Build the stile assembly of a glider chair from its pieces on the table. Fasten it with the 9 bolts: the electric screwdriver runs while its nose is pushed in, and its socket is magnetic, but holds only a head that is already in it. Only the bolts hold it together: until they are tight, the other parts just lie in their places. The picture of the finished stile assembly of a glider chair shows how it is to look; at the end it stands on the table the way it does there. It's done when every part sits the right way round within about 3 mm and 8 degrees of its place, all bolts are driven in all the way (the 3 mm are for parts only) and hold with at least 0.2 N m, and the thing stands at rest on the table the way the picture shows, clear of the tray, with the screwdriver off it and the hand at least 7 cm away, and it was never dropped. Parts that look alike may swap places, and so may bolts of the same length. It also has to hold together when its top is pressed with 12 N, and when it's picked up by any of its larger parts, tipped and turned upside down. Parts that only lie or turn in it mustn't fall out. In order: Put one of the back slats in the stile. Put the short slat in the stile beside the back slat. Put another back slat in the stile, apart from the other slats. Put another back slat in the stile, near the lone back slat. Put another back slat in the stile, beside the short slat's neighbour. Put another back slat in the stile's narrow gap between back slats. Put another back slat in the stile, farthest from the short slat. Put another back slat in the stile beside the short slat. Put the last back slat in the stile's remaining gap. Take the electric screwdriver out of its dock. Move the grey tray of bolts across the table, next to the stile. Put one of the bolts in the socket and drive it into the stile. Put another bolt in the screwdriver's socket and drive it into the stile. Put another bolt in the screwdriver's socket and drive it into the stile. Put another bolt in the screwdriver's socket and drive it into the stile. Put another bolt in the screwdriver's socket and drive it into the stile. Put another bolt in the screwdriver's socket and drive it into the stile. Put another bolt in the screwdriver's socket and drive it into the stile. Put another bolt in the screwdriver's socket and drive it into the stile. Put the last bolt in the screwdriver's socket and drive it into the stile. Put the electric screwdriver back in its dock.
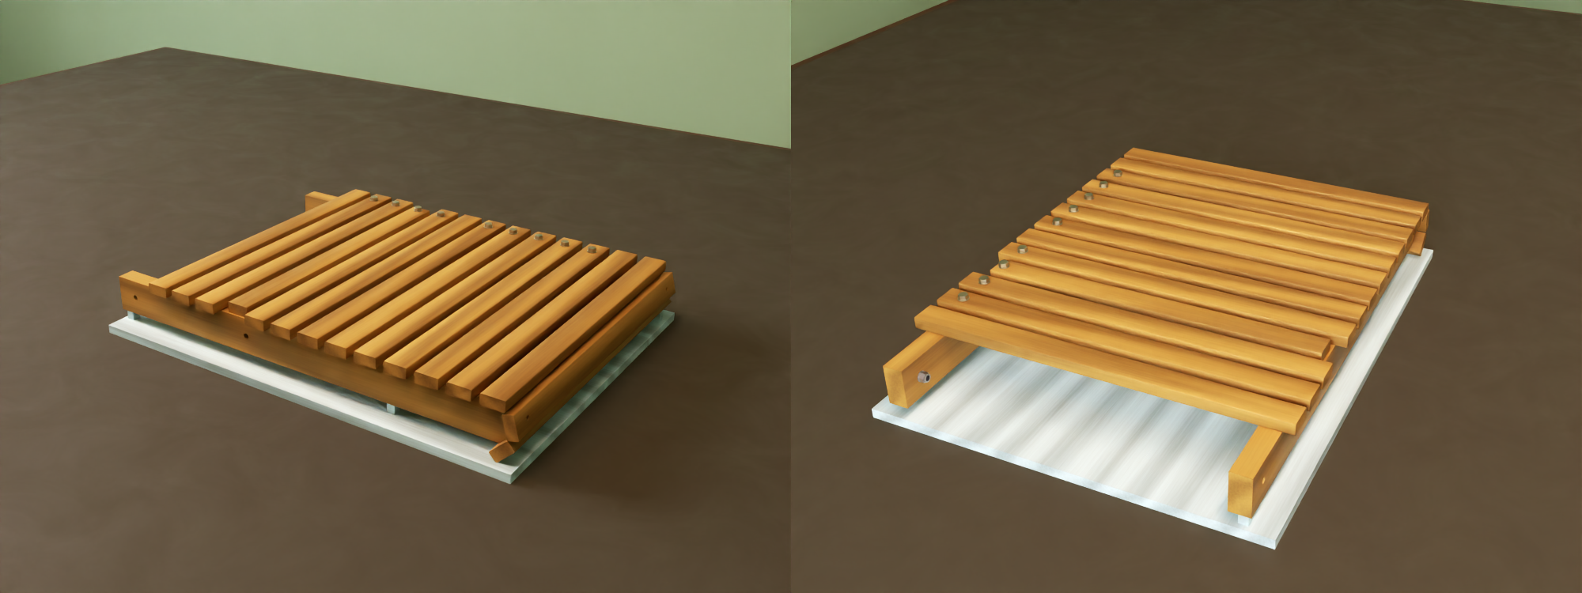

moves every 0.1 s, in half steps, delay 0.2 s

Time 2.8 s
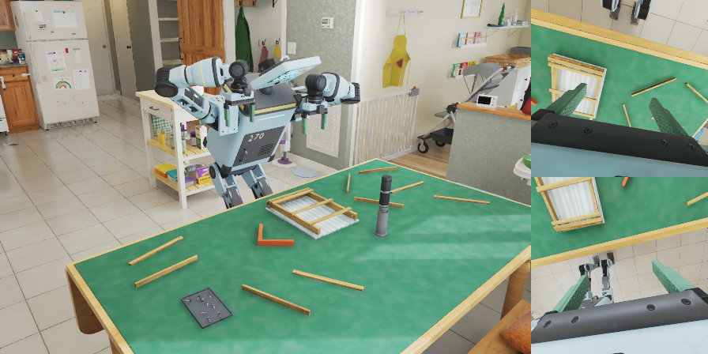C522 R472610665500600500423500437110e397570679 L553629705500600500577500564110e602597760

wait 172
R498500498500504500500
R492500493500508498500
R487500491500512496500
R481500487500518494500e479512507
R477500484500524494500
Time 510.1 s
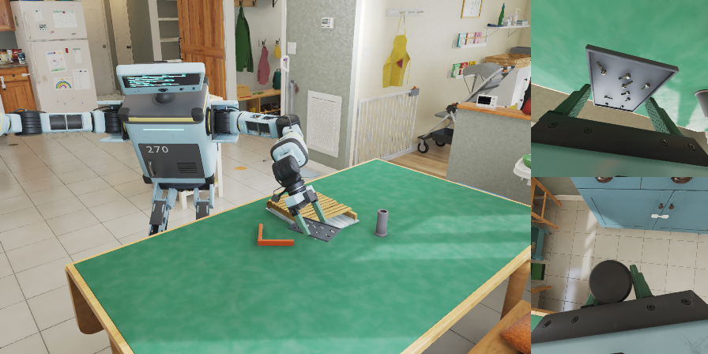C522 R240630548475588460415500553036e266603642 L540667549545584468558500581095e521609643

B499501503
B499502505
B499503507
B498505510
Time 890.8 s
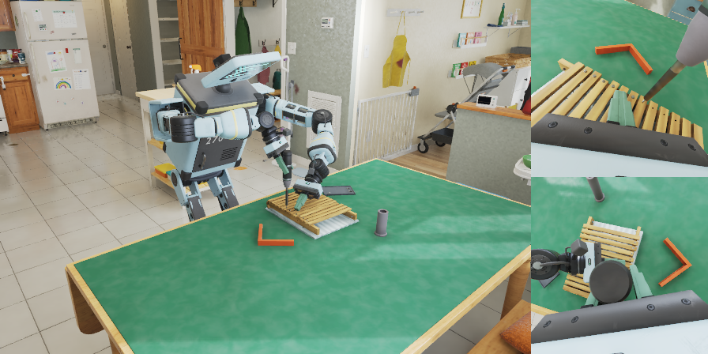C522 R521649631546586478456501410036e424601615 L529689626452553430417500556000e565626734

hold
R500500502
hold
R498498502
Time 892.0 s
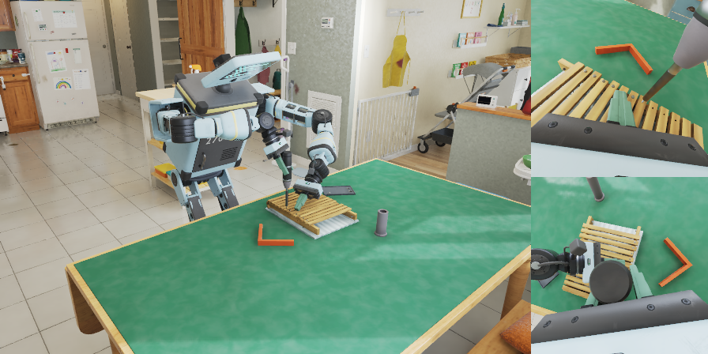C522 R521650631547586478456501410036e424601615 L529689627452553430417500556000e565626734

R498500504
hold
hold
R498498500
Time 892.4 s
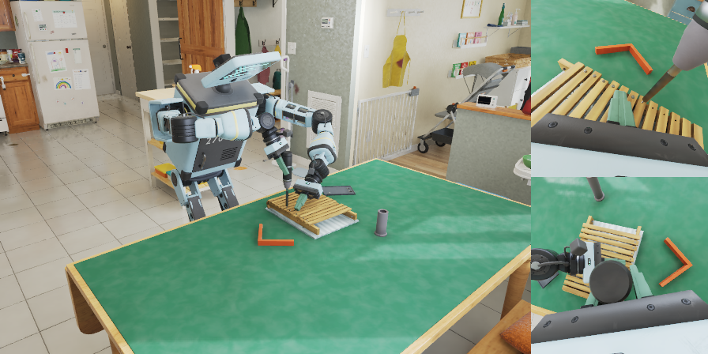C522 R522650632546586477456500410036e425601615 L529689626452553430417500556000e565626734

R498500500
hold
R500500500
R500500500
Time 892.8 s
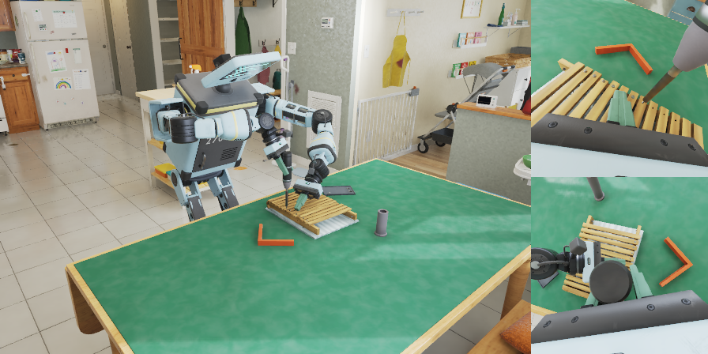C522 R521651632547586478456501410036e424602615 L529689627452553430417500556000e565626734

R500502502
hold
hold
R500498500
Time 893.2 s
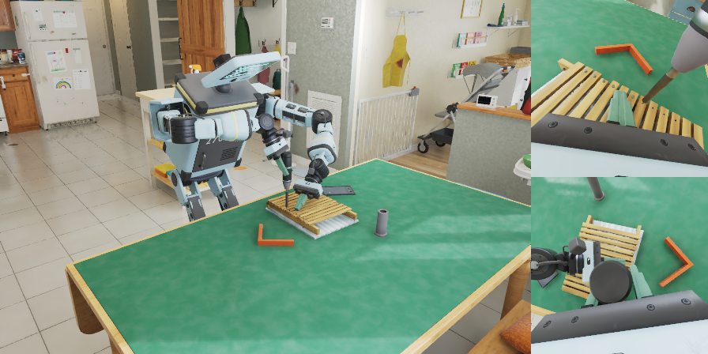C522 R521651632546586478456501410036e425602615 L529689626452553430417500556000e565626734

R500500500
hold
hold
R500498500
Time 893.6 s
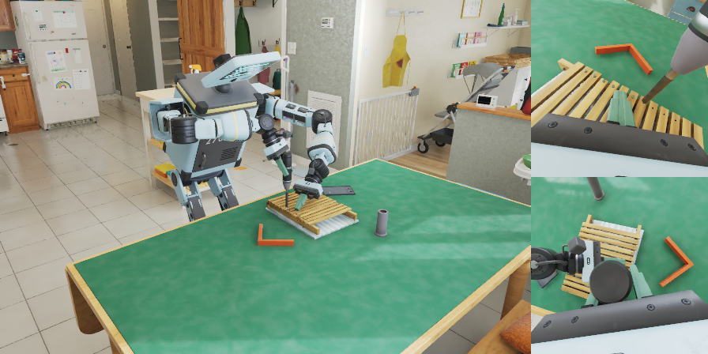C522 R521652632546586478456501410036e425602615 L529689627452553430417500556000e565626734

R500500500
hold
hold
hold
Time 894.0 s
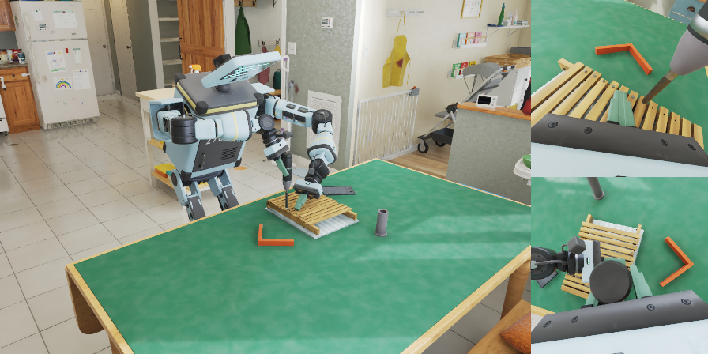C522 R521652632546586478456500410036e425602615 L529689627453553430417500556000e565626734

hold
hold
Re500556496
hold
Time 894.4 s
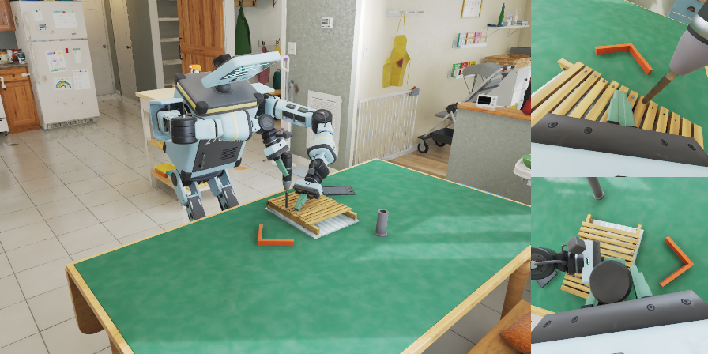C522 R521652632546586478456500410036e425602615 L529689627453553430417500556000e565626734

R500500496
hold
hold
hold
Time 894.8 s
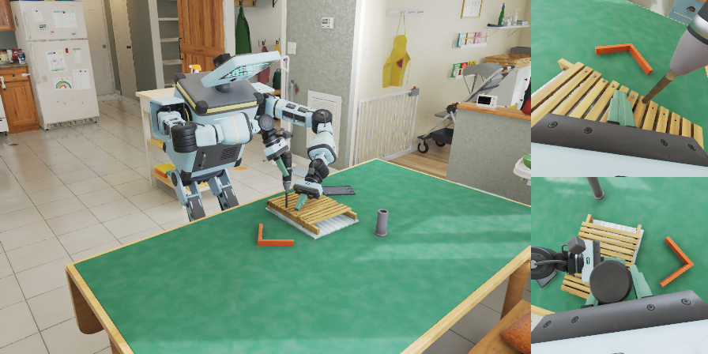C522 R521652632546586478456501410036e425609614 L529689627452553430417500556000e565626734

hold
R500500500
R500500502
R498498504
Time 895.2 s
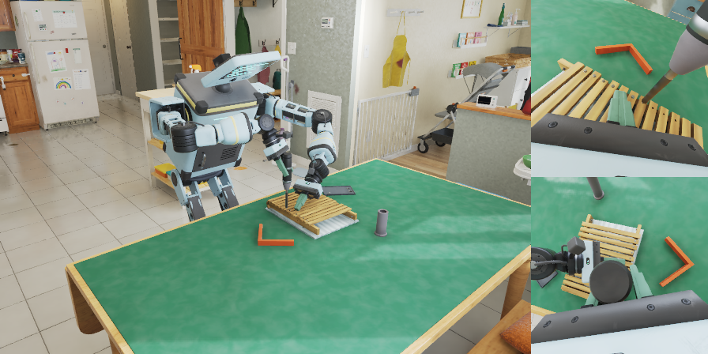C522 R521652632546586478456501410036e425609614 L529689627452553430417500556000e565626734

R498500504
R498500504
hold
R500498502
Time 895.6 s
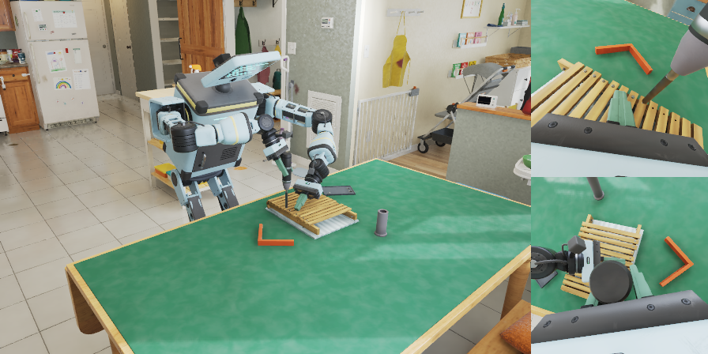C522 R521652632547585477456500410036e425609614 L529689627452553430417500556000e565626734

R500498500
hold
hold
R500498500502500500500
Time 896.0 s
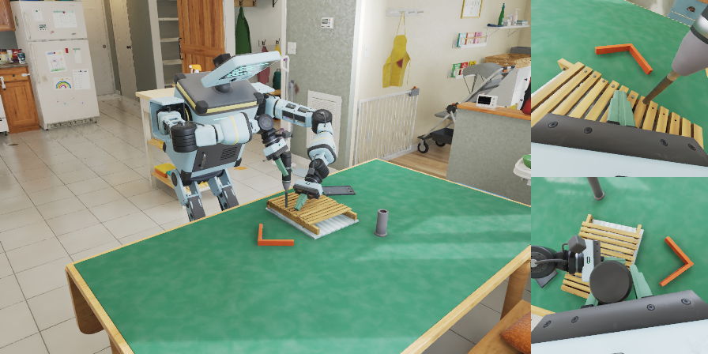C522 R521652632547585477456500410036e425609614 L529689627452553430417500556000e565626734

hold
hold
Re500514500
hold
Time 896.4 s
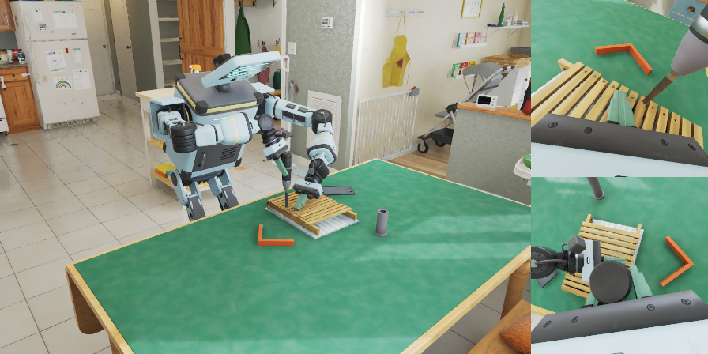C522 R521652632547586478456501410036e425609614 L529689627452553430417500556000e565626734

hold
hold
hold
hold
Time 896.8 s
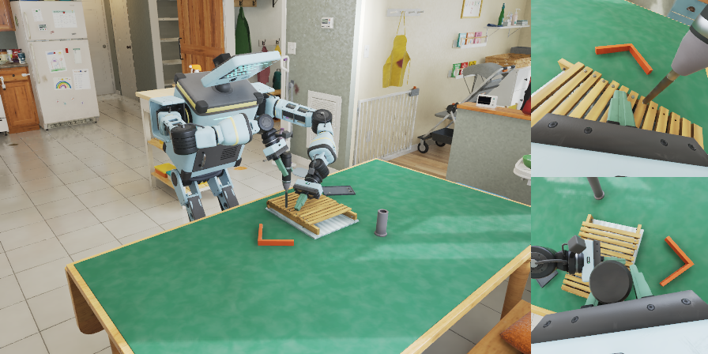C522 R521652632547586478456501410036e425611614 L529689627452553430417500556000e565626734

hold
hold
hold
hold
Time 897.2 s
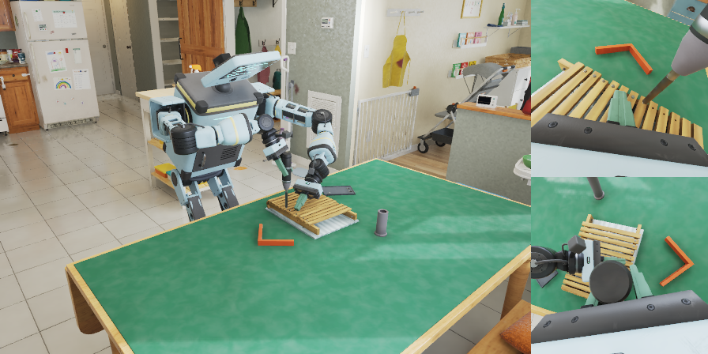C522 R521652632547586478456501410036e425611614 L529689627452553430417500556000e565626734

hold
hold
hold
R500502500
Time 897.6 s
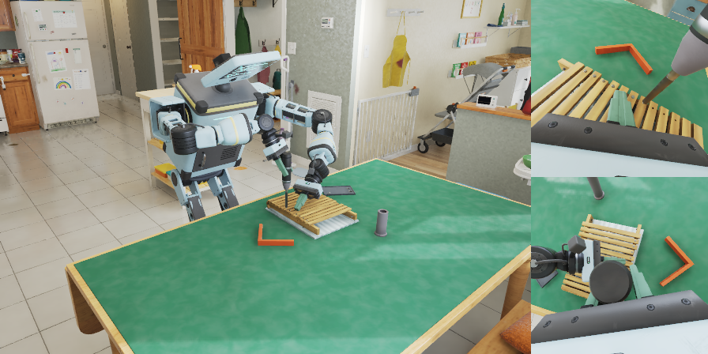C522 R521652632547586478456501410036e425611614 L529689627452553430417500556000e565626734

R500508498
R500512500
R500512500
R500512500
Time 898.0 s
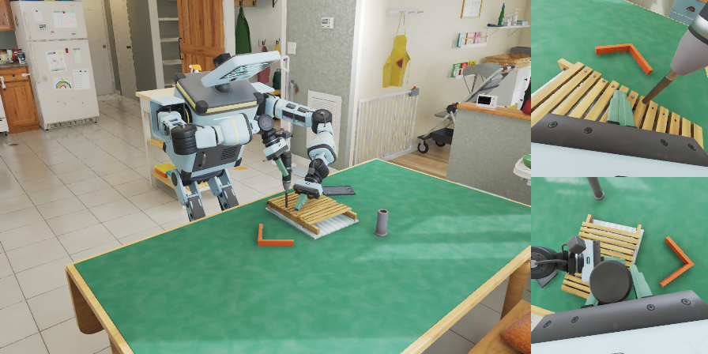C522 R521652632547586477456501410036e425611614 L529689627452553430417500556000e565626734

R500514500
R500514500
R500514500
R502514500
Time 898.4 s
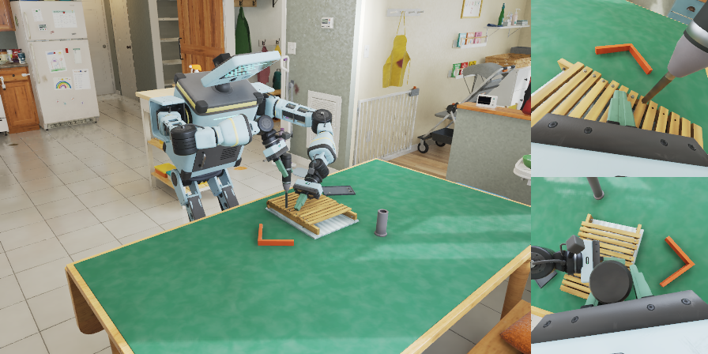C522 R521653632547585477456500410036e425612614 L529689627452553430417500556000e565626734

R502516500
hold
R500516500
R500518500
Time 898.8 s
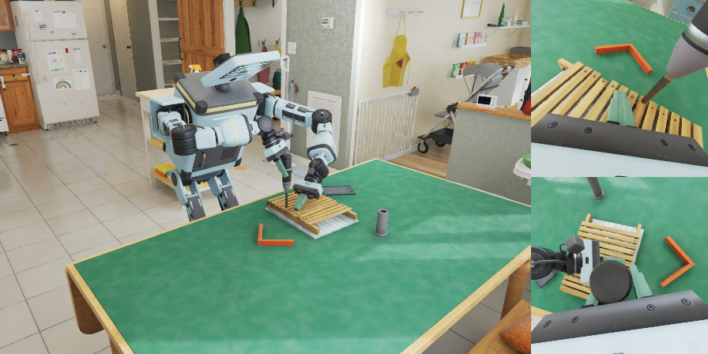C522 R521653632547585477456500410036e425612614 L529689627453553430417500556000e565626734

hold
hold
hold
hold
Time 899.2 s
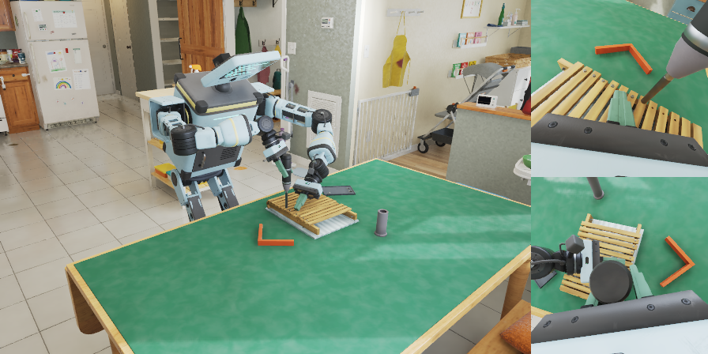C522 R521653632547585477456500410036e425612614 L529689627453553430417500556000e565626734

hold
hold
hold
hold
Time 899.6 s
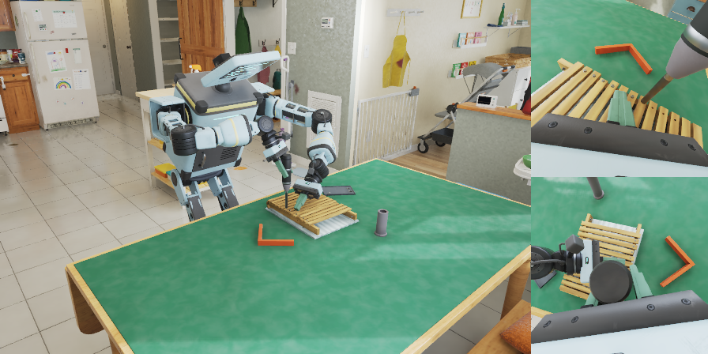C522 R521653632547585477456500410036e425612614 L529689627452553430417500556000e565626734

hold
R500516500
hold
R500518500
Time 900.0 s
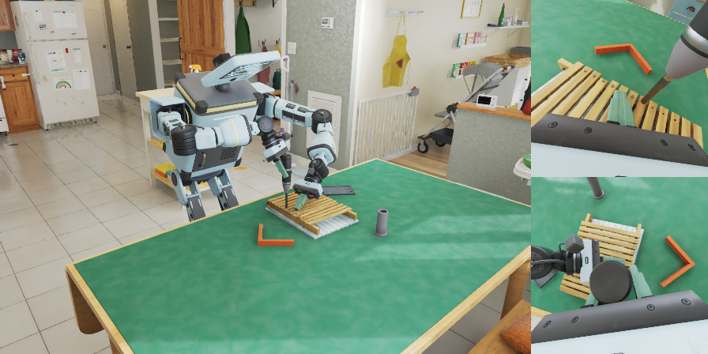C522 R521654632547585477456500410036e425612614 L529689627452553430417500556000e565626734

hold
hold
hold
hold
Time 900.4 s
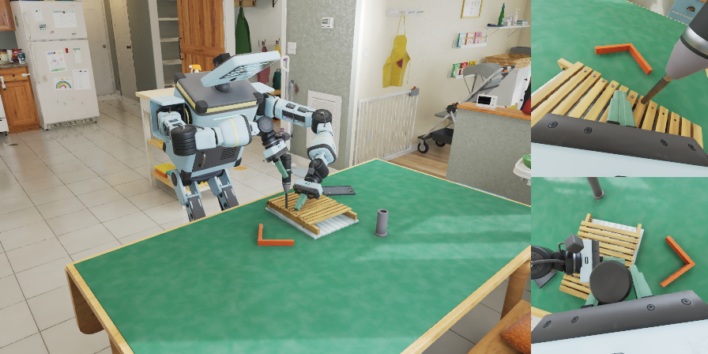C522 R521654632547585477456500410036e425612614 L529689627453553430417500556000e565626734

hold
hold
hold
R502518500
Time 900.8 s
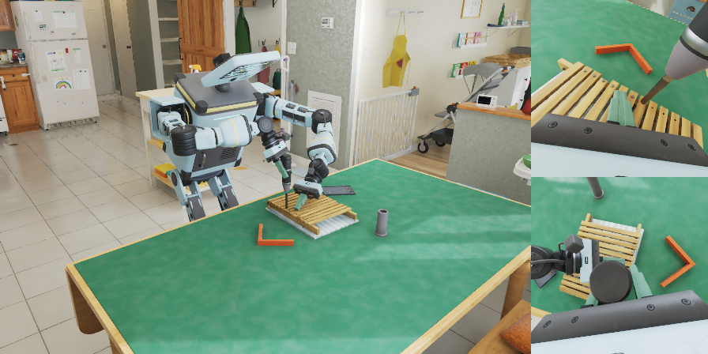C522 R521654632547585477456500410036e425612614 L529689627453553430417500556000e565626734

hold
hold
hold
hold
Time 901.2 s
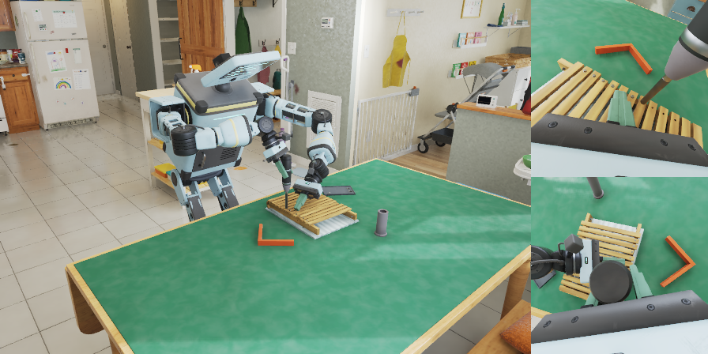C522 R521654632547585477456500410036e425612614 L529689627453553430417500556000e565626734

hold
hold
hold
R500518500
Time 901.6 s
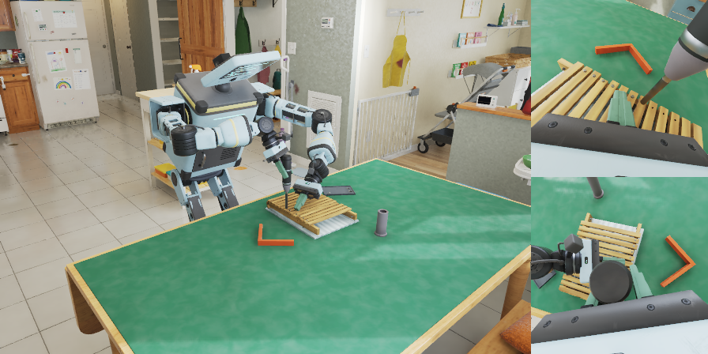C522 R521654632547585477456500410036e425612614 L529689627453553430417500556000e565626734

hold
hold
hold
hold
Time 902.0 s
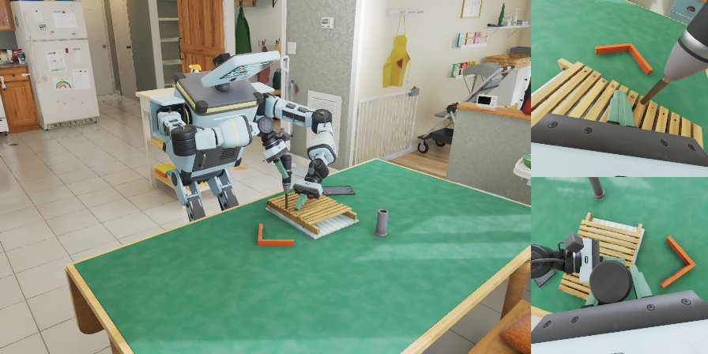C522 R521654632547585477456500410036e425613614 L529689627453553430417500556000e565626734

hold
hold
hold
hold
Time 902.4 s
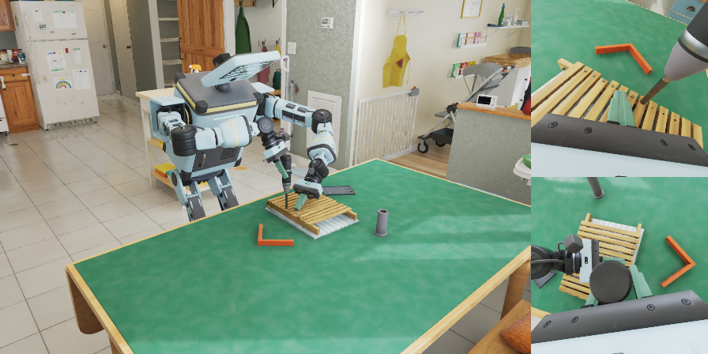C522 R521654632547585477456500410036e425613614 L529689627453553430417500556000e565626734

Re502526500
hold
hold
hold
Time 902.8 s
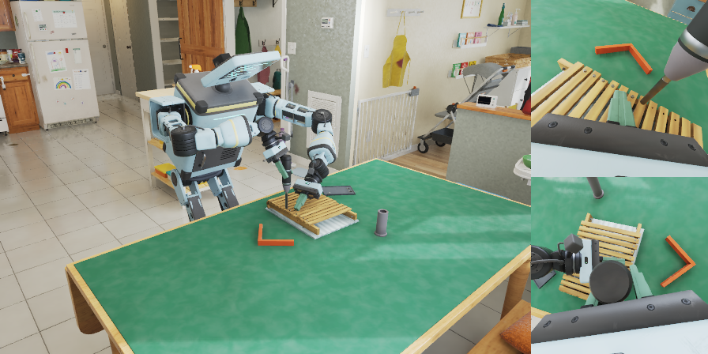C522 R521654632547585477456500410036e425614614 L529689627453553430417500556000e565626734

hold
hold
hold
hold
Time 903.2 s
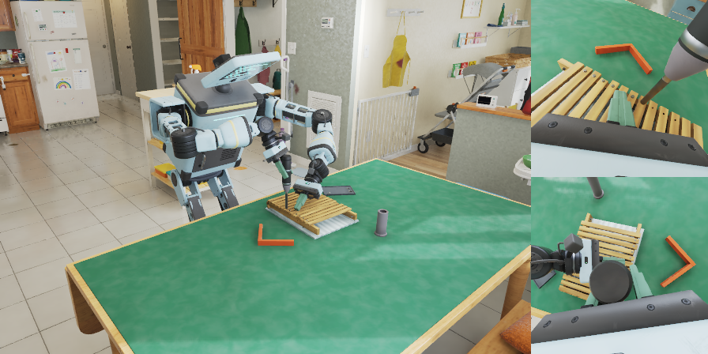C522 R521654632547585477456500410036e425615614 L529689627453553430417500556000e565626734

hold
hold
hold
hold
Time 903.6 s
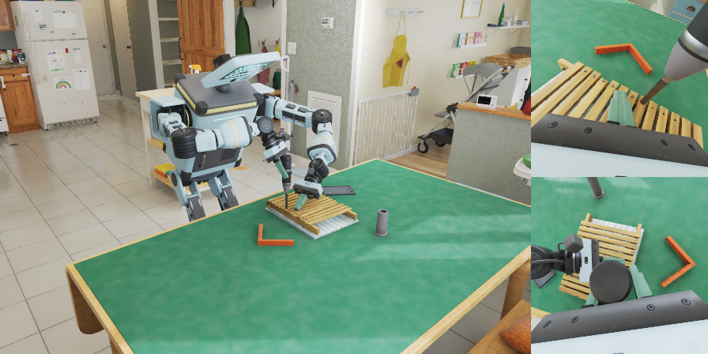C522 R521654632547585477456500410036e425615614 L529689627453553430417500556000e565626734

hold
hold
hold
hold
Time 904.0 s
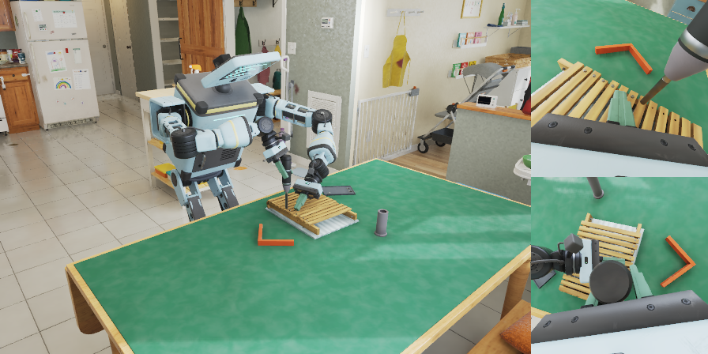C522 R521654632547585477456500410036e425615614 L529689627453553430417500556000e565626734

hold
hold
hold
hold
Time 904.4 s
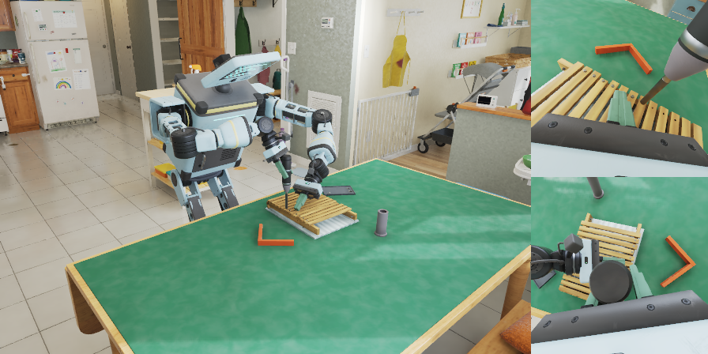C522 R521654632547585477456500410036e425615614 L529689627453553430417500556000e565626734

hold
hold
hold
hold
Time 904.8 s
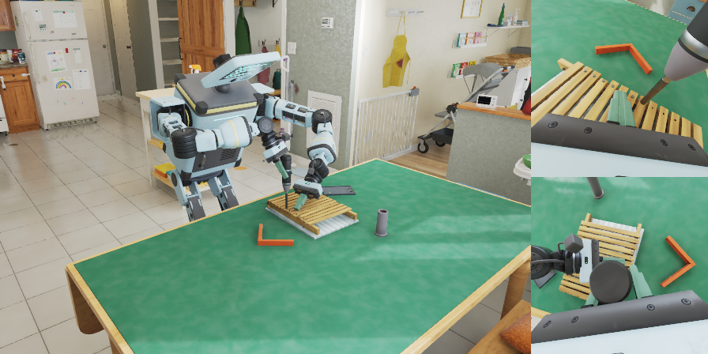C522 R521654632547585477456500410036e425615614 L529689627453553430417500556000e565626734

hold
hold
hold
hold
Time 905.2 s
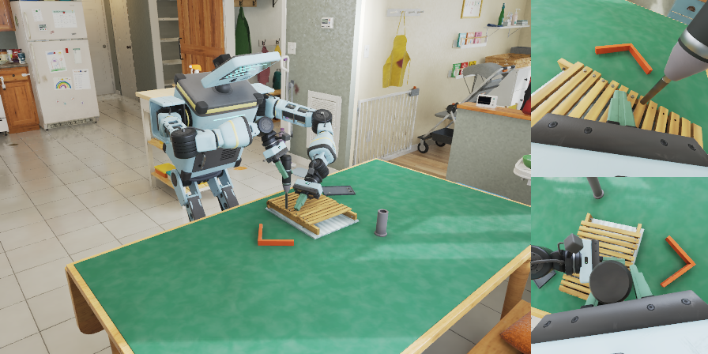C522 R521654632547585477456500410036e425615614 L529689627453553430417500556000e565626734

hold
hold
hold
hold
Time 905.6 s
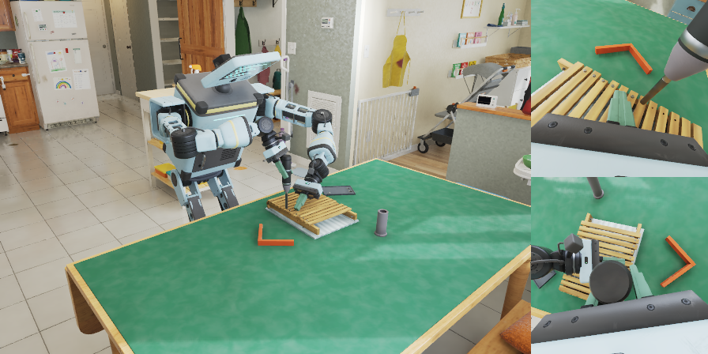C522 R521654632547585477456500410036e425615614 L529689627453553430417500556000e565626734

hold
hold
hold
hold
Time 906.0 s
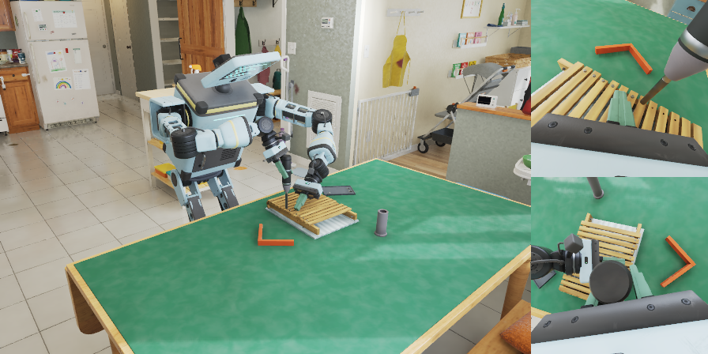C522 R521654632547585477456500410036e425615614 L529689627453553430417500556000e565626734

hold
R500516500
R500514498
R500510498
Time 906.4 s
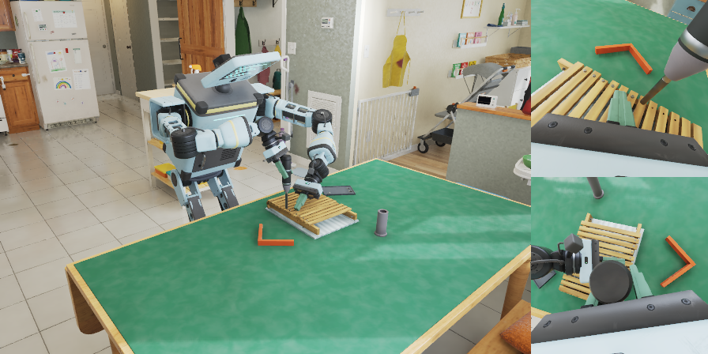C522 R521654632547585477456500410036e425615614 L529689627453553430417500556000e565626734

R500504500
R502496500
R502486500
R500474500
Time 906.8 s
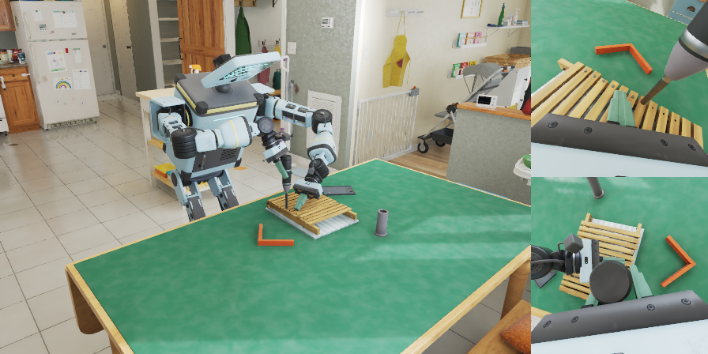C522 R521654632547585477456501410036e425614614 L529689627453553430417500556000e565626734

R500454502
R498446502 L502500504
R500444500 L504492506
R502450498 L507480511
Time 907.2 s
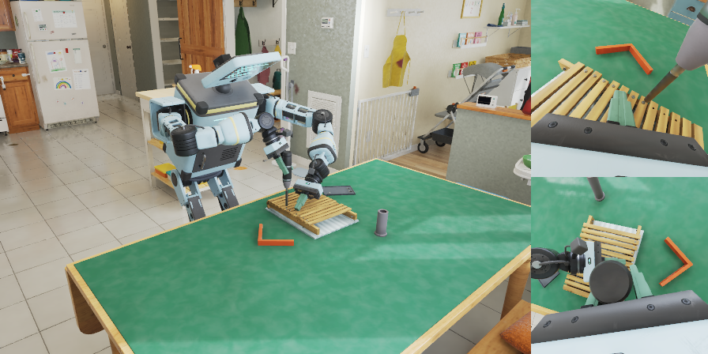C522 R521649632546586478456501410036e425612614 L529689626453553430417500556000e565626734

R502464500 L509464517500500498500
R500478502 L518456525498502496514
L530452534497506490509e519456536
L541452543493512483523
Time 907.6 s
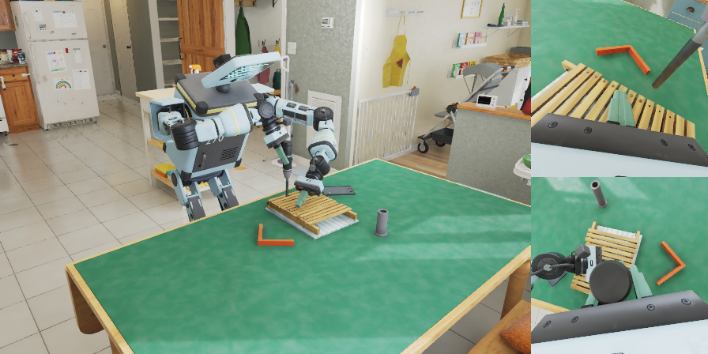C522 R521638632546586478456501410036e426606615 L531683630453553430417501556000e568620738

L551452550490518477500
L558454556488522473521e518466561
L562458563488522469500
L563464567488524467511
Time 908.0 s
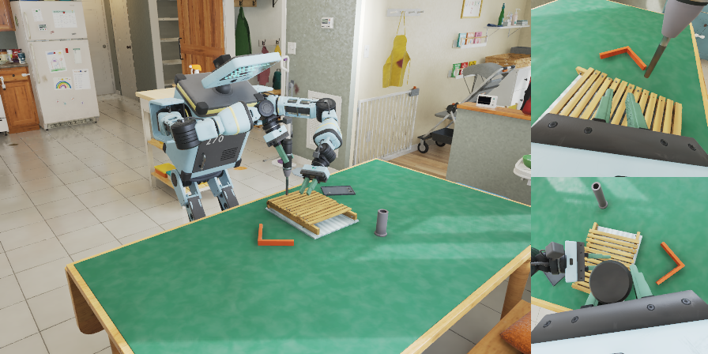C522 R521638632547586478456501410036e426606615 L540673639454556431424515563030e572612750

L563474569492526467500
L563484567494526466500
L565496567499526464500
L567508567503528462500e501484538
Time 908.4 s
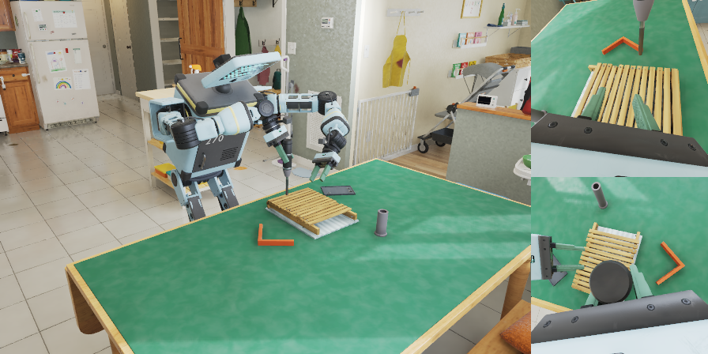C522 R521638632546586478456501410036e426606615 L552666652456561434440535572048e574608761

L569516569507528462500
L569524573513526463505
L569530571519522465500
L567544569526516468497e498482502
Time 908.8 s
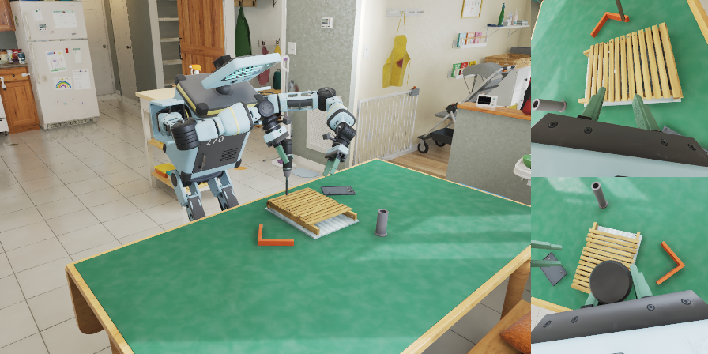C522 R521638632546586478456501410036e426607615 L569668669463575445472547584050e574605773

L567554565536510469500
L566560563541506467500e500494478
L565566567545504467500
L561560565540504471500e502516476
